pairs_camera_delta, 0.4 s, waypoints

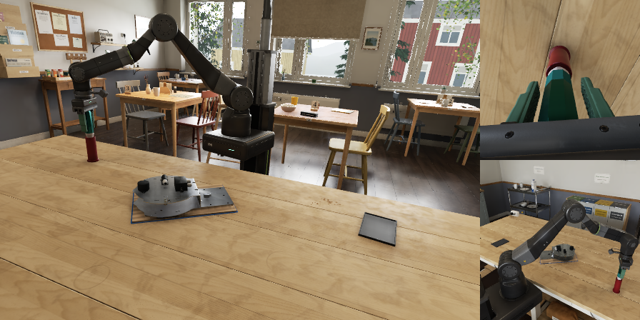R -640 -139 1218, -4 94 34, -1 34 -94, 52. Base. Camera 1227, 5 -94 -34

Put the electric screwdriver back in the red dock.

position x=+1 y=-7 z=-2 | base forward=+0 left=+0 turn_left=+0.0
